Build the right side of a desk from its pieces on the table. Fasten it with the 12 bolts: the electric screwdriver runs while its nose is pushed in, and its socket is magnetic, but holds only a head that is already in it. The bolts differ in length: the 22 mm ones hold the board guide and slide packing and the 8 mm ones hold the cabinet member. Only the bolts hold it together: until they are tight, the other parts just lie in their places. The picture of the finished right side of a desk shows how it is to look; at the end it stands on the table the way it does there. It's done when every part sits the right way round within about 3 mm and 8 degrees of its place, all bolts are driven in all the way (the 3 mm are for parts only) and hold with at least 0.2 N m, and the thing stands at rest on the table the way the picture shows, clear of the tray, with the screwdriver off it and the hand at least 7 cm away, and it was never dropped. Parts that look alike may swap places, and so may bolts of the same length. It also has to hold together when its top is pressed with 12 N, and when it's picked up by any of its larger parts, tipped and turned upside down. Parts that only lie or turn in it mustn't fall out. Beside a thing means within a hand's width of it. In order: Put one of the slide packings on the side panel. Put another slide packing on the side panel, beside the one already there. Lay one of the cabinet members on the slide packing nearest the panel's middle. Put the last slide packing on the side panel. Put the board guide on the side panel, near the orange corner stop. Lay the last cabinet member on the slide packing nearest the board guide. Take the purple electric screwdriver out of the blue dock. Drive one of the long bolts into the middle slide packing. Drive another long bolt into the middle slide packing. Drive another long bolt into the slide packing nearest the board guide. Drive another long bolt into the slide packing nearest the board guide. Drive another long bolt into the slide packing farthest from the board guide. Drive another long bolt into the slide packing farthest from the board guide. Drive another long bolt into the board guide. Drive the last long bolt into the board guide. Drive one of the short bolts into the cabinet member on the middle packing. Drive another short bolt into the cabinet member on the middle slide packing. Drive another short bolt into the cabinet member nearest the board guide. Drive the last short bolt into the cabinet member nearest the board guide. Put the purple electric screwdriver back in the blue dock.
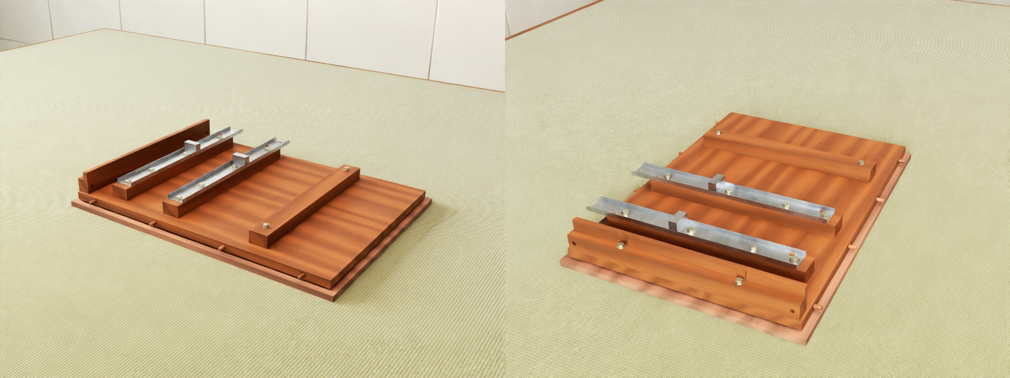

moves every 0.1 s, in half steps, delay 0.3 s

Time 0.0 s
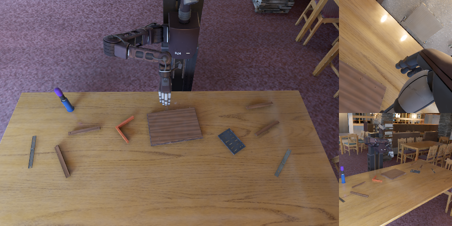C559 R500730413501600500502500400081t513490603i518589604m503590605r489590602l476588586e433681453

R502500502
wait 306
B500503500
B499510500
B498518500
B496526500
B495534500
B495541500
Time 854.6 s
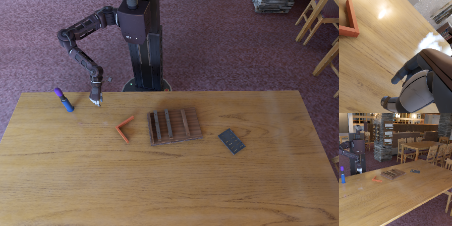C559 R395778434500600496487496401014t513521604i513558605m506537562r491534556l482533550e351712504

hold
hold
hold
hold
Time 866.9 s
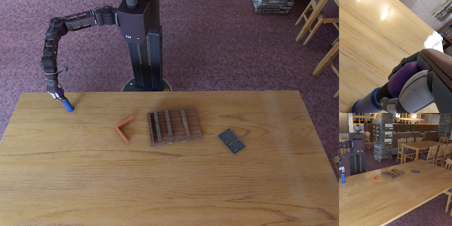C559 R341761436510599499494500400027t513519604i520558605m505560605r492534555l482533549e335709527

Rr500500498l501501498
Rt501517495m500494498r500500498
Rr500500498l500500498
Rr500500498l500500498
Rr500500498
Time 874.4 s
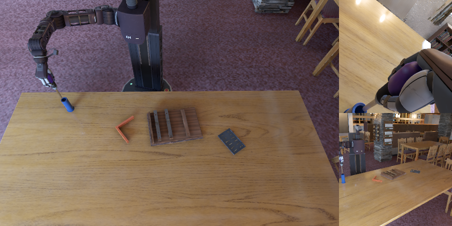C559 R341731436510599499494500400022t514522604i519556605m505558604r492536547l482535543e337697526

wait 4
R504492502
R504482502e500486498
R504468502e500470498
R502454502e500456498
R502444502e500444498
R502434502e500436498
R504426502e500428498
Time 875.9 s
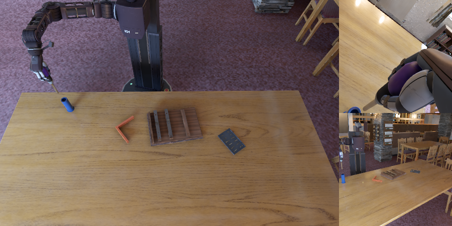C559 R341714436510599499494500400022t514522604i519556605m505558604r492536547l482535543e338679526

R502440502e490442498
R504452502e488452498
R504468502e488468498
R504484502
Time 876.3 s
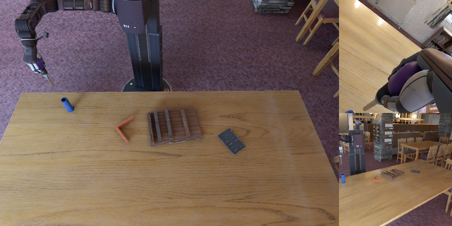C559 R341701436510599499494500400022t513522604i519556605m505558605r492536547l482535543e338666526

hold
R502496502m500493498
hold
hold
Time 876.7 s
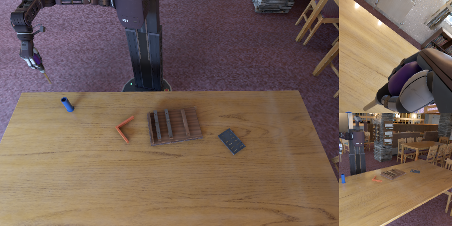C559 R341696436510599500494500400022t513522604i519556605m505558605r492536547l482535543e338663526

hold
hold
B500502500
B500506500
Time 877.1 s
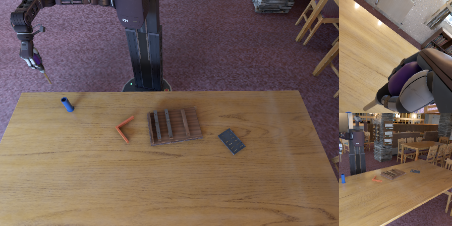C559 R341696436510599499494500400022t513522604i519556605m505558605r492536547l482535543e338663526

B501512500
B501519500
B502526500
B502533500
B502538500
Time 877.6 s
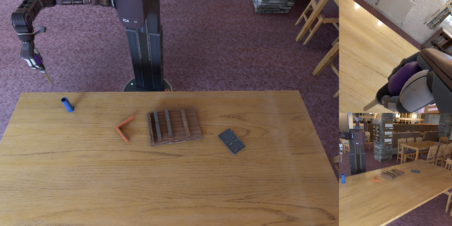C559 R344696435511599499494500400022t513522604i519556605m505558605r492536547l482535543e342662525

B502543500
B503549500
B503554500
B503558500
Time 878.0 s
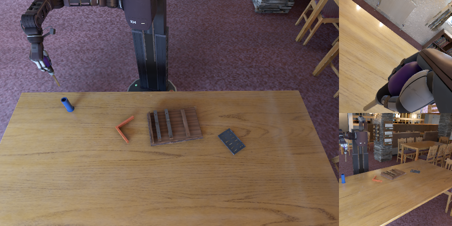C559 R358696431510599500494500400022t513522604i519556605m505558605r492536547l482535543e357662521

B504561500
B504565500
B504569500
Rt502515496 B504571500
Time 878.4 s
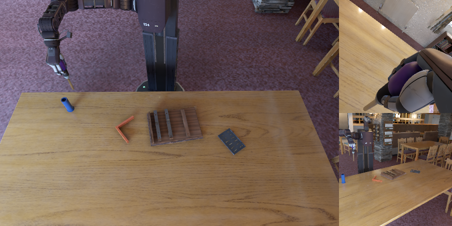C559 R380696424510599499494500400022t513522604i519556605m505558605r492536547l482535543e381662514

B505574500
Ri500493498 B504574500
Rt501516495 B504574500
B504575500
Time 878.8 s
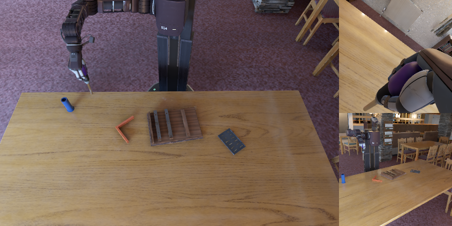C559 R408696416510599499494500400022t513522604i519556605m505558605r492536547l482535543e409663505

B505575500
B504574500
B504574500
B504571500
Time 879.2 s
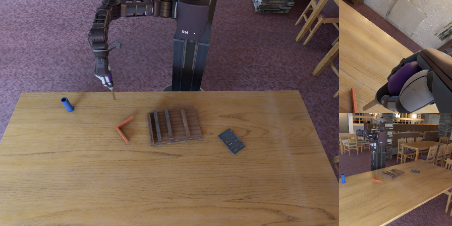C559 R439696408510599499494500400022t513522604i520556605m505558605r492536547l482535543e440663497

B504567500
B504565500
B504561500
B504558500
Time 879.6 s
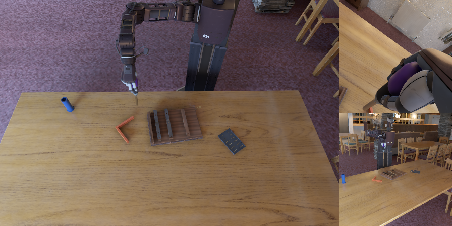C559 R469695399510599500494500400022t513522604i520556605m505558605r492536547l482535543e469663488

B503552500
B502549500
B502542500
B502536500
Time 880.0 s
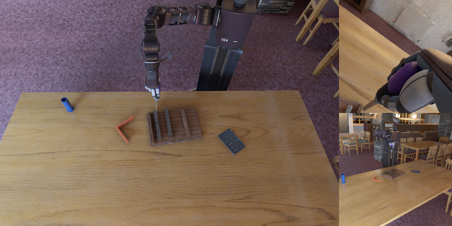C559 R496696391510599500494500400022t513522604i520556605m505558605r492536547l482535543e493663481

B502531500
B502525500
B501519500
B501512500
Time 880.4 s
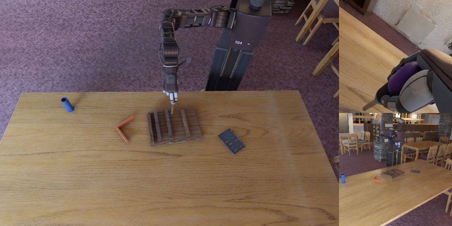C559 R511696387510599499494500400022t513522604i520556605m505558605r492536547l482535543e508663477

B500506500
hold
hold
hold
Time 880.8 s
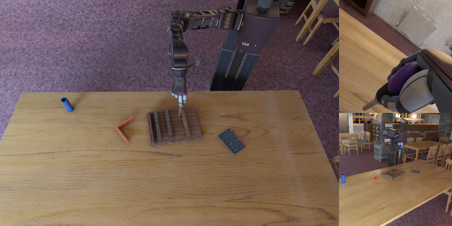C559 R517696385510599500494500400022t513522604i520556605m505558605r492536547l482535543e514663475

hold
hold
hold
hold
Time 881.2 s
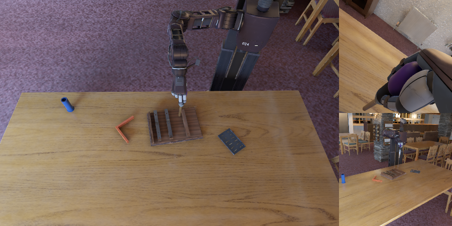C559 R516696385510599499494500400022t513522604i520556605m505558605r492536547l482535543e514663475

hold
hold
hold
hold
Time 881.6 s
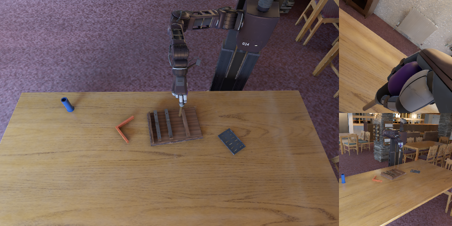C559 R517696385510599499494500400022t513522604i520556605m505558605r492536547l482535543e514663475

hold
R504486502
R504476502e500480500
R504470502
R504478502e498478502
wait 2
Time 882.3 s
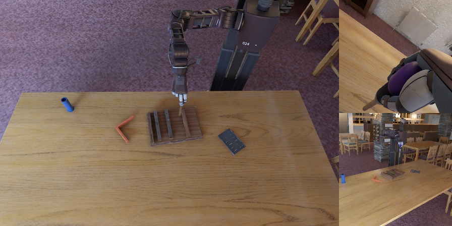C559 R517692385510599499494500400022t513522604i520556605m505558605r492536547l482535543e514660475

hold
hold
Ri498492498
hold
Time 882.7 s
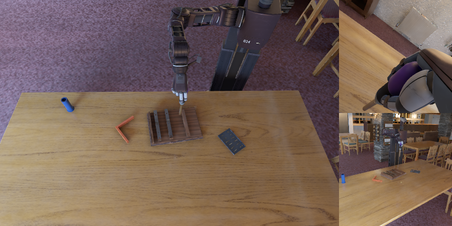C559 R517692385510599499494500400022t513522604i520556605m505558605r492536547l482535543e514659475

hold
R506498502
R512504500
R526512498500502500500
R546526493500504500500
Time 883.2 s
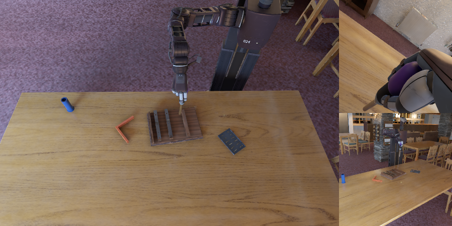C559 R517692385510599499494500400022t513522604i519556605m505558605r492536547l482535543e514659475

R566538489500506500500
R582550487500508500500
R592554485500508498500e514502474
R594556483500508498500
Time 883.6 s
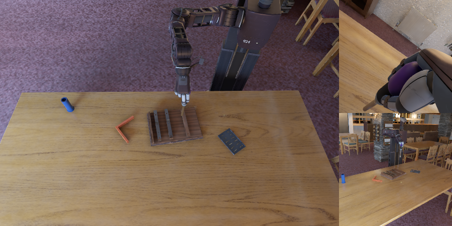C559 R522696384510599499492500400022t513522604i519556605m505558605r492536547l482535543e514660474

R592556483500510498500
R592558483500510498500
R592558485500508498500
R592558485500508500500
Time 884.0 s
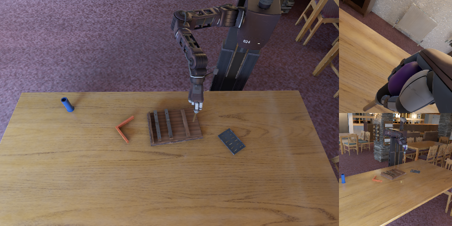C559 R539707380511599499487501401022t513522604i519556605m505558605r492536547l482535543e517660468

R594556485500510500500e541512445
R594556483500510500500
R592556483500508498500
R590558485500508498500
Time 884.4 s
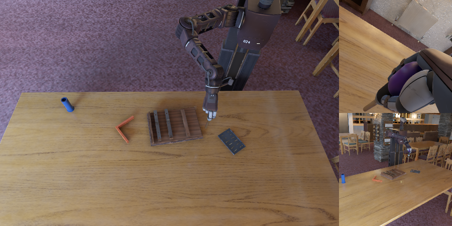C559 R557719377512599499481501402022t513522604i519556605m505558605r492536547l482535543e524663458

R592558487500510498500e559530447
R592556485500510500500
R590558483498508500500
R582562485498508500500
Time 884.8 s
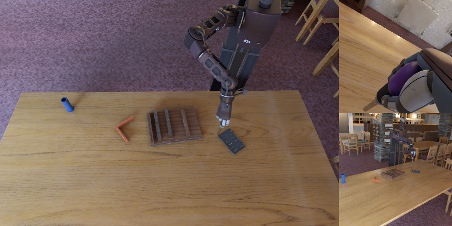C559 R577732373513599498474502404022t513522604i519556605m505558605r492536547l482535543e535669446

R568566487t501515496e562546467
R550566491500504498500
R532562494
R516544498500502500500
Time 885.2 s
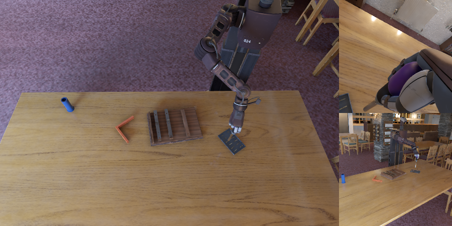C559 R591743370513599498469502405022t513522604i519556605m505558605r492536547l482535543e548677438

R506530502
R502514504
hold
R502498502
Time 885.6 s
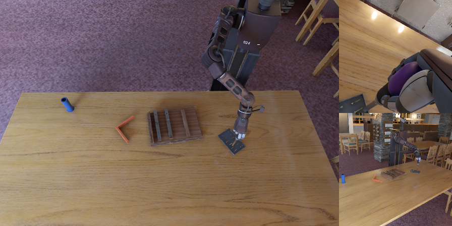C559 R597754368514599498468503405022t513522604i519555605m505558605r492536547l482535543e554685436

hold
hold
hold
hold
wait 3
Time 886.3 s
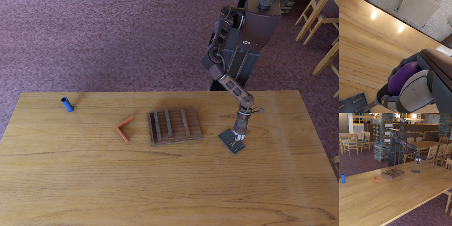C559 R597756368514599498467502405022t513522604i519555605m505558605r492536547l482535543e554685436

hold
Ri500493498
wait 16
Rt502515495
hold
hold
Rt501515496
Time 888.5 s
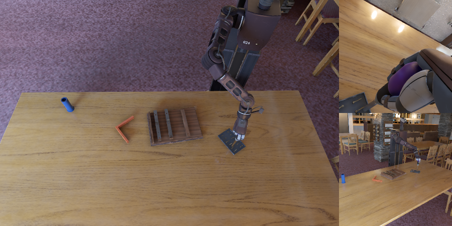C559 R596756368514599498467502405022t513522604i520555605m505558605r492536547l482535543e554685436

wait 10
Ri498493497
hold
hold
hold
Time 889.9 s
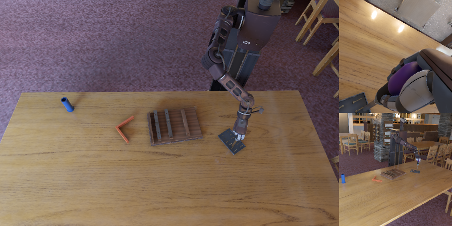C559 R596756368514599498467502405022t514523604i520555605m505558605r492536547l482535543e554685436

Ri499492498
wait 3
R504498502t500515496
R506498502
R508500504
R510502504
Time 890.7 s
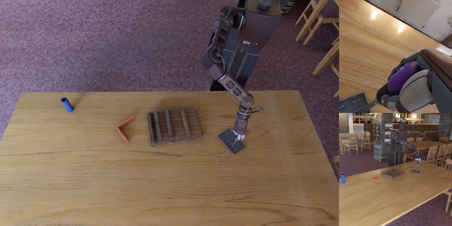C559 R596756368514599498467502405022t514523604i520556605m505558605r492536547l482535543e554685436

R512504504i499493498
R512504504
R512502506
R512502506
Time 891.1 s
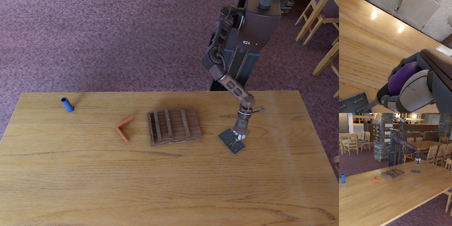C559 R598757369514599498467502405022t513523604i520556605m505558605r492536547l482535543e555686436

R512502504
R512502504
R508502504
R506504504
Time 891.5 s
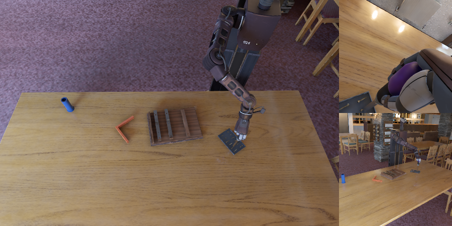C559 R600758369514599498468502405022t513523604i520556605m505558605r492536547l482535543e556687436

R504504502
R502504502
R502502502m500492497
R502502502
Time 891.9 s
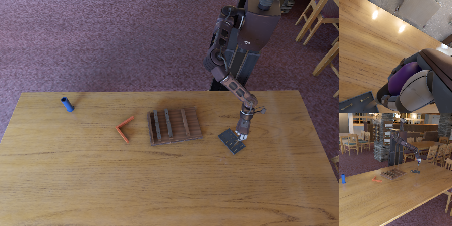C559 R601759370514599498467502405022t513523604i520556605m505558605r492536547l482535543e557688435

R502500502
R502500502
R502500502t501515495
R502500502
